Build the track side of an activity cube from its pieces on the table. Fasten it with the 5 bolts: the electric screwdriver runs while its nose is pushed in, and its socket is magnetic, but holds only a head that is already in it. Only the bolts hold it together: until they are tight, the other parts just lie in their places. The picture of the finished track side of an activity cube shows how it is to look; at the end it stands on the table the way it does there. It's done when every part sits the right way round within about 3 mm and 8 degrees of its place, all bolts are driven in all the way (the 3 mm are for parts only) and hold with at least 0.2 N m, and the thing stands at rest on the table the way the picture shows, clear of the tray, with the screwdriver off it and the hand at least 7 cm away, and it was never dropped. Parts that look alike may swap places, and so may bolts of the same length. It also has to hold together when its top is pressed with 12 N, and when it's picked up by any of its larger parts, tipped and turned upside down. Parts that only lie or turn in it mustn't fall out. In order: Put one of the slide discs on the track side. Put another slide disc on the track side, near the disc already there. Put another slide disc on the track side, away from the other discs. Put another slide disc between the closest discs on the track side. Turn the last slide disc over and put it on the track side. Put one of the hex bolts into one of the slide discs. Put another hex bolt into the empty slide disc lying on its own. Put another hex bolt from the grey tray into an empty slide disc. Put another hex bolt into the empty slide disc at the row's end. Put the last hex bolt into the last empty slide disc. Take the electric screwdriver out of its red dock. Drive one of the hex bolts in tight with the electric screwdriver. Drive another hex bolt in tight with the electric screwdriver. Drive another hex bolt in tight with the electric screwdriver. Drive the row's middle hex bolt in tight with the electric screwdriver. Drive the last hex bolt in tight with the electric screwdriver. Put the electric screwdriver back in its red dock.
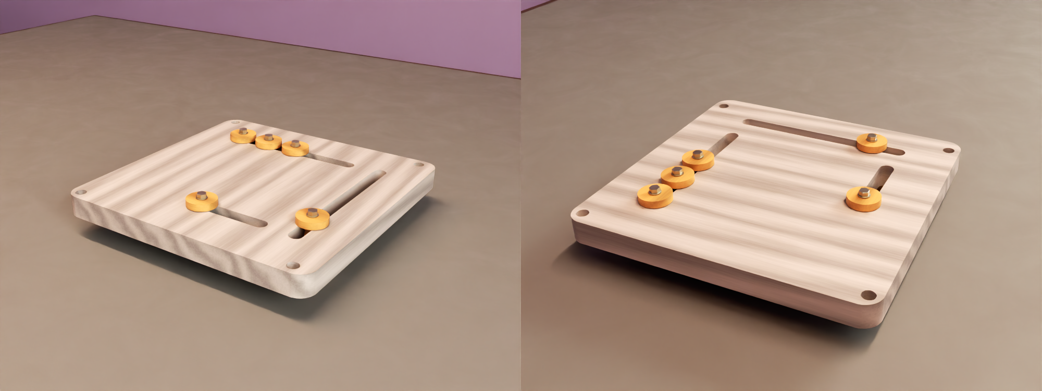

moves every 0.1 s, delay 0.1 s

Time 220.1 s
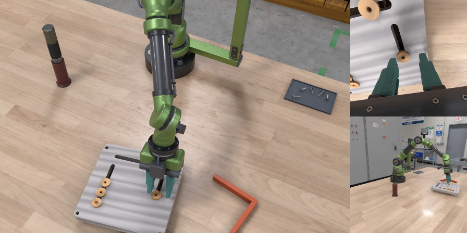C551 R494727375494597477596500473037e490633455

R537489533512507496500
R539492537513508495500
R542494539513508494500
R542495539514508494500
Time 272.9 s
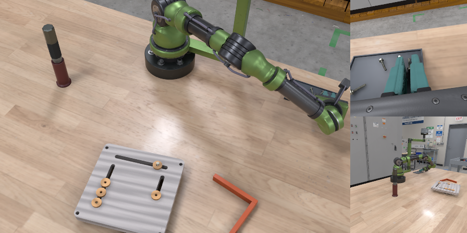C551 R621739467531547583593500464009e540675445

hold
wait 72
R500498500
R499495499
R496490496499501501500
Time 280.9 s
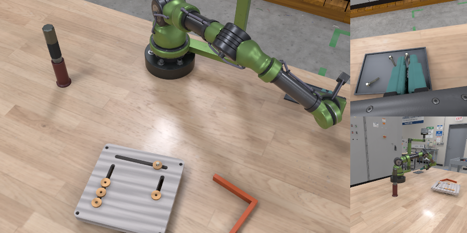C551 R616732462531553579593500463008e536667444

R460481473489500505500
R457485472488500506500
R455487470487500506500
R454489469487500506500
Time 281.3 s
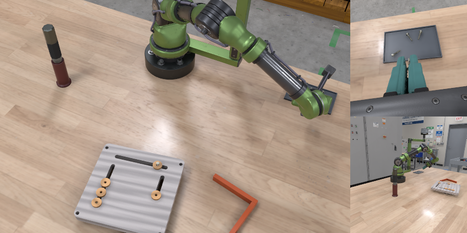C551 R598724450528568568593500462008e525651446

R454491469487500506500
R455492469487501506500e477478510
R455493468487501506500
R454493469487500506500
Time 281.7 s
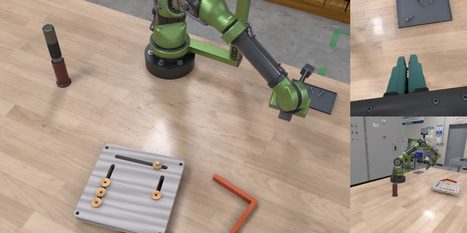C551 R579720437523582553592500461008e515640451

R454494469487500506500
R454495469487501506500
R455495470487501506500
R454495470486500507500
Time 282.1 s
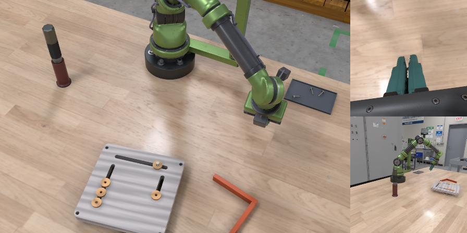C551 R559718423516592536592500460008e507632456

R453496469486500507500
R453497469487501506500
R453498468487501506500
R453499468486501507500
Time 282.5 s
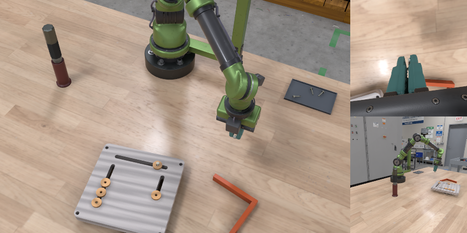C551 R539716410508598516591500459008e502627461

R453500469486501507500
R454500469486501506500
R454502470486501507500
R455504470487501507500
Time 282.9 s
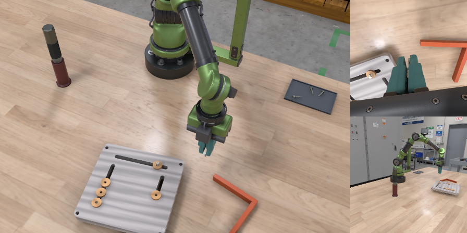C551 R519717396499600495591499458008e498625464

R455506469487501507500
R457508470487500506500
R461511473488500505500
R469513478490501505500
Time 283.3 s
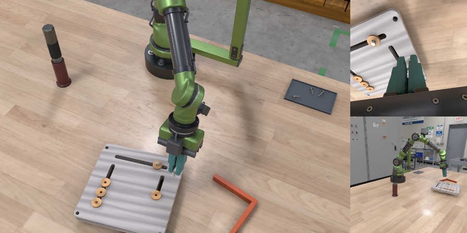C551 R501720383489597477591500458008e495626463

R477513485493501504500
R486512491496500502500
R492509496498500501500
R497505499
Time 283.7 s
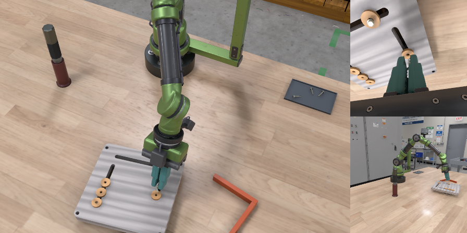C551 R492725377485594468590500457008e493628460

R500502500
hold
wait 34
R500501500
R500503499
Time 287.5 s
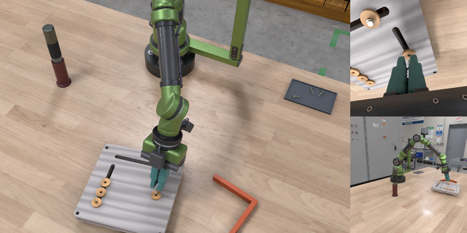C551 R492726377485594468590500457008e493629459

R500505499501500500500
R500504499
R500503500
R500502500
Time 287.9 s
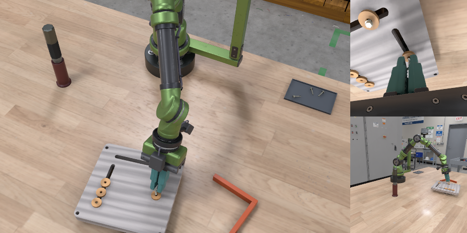C551 R492727376485594469590500457008e493630458

R500502500
R500502501
hold
R500501501
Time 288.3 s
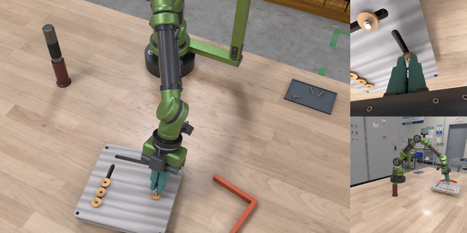C551 R492728376485594469590500457008e493630458

R500501500
R500501500
R501501500
R500502500
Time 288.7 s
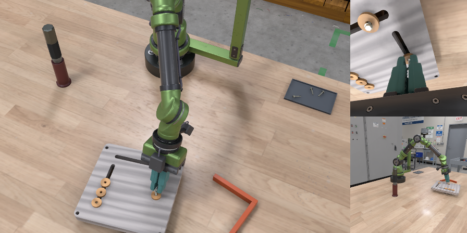C551 R492729377485594469590500457008e493630458

R500502500
R500502500
R500502500
R500500500
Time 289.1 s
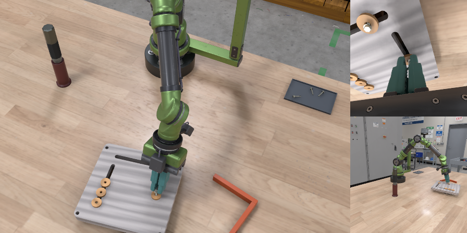C551 R492729376484594469590500457008e493630457

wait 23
R500501501
hold
R501502502
hold
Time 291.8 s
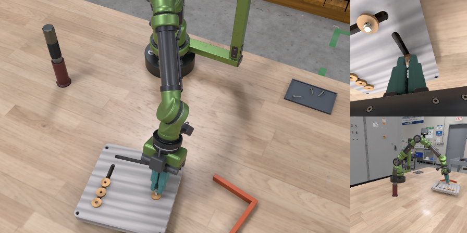C551 R492729377485594469590500457008e493630457

hold
R499500500
R499501499
hold
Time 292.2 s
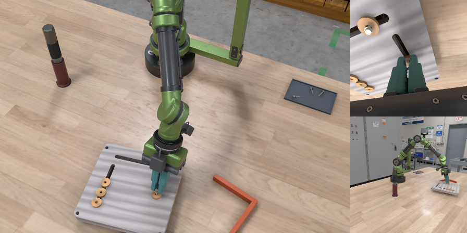C551 R492730377485594469590500457008e494630457

R501501499
R501501500
R500502500
hold
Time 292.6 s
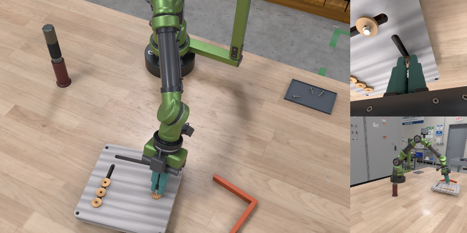C551 R492730377485594469590500457008e494630457

hold
R500500500
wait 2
Re508499500
hold
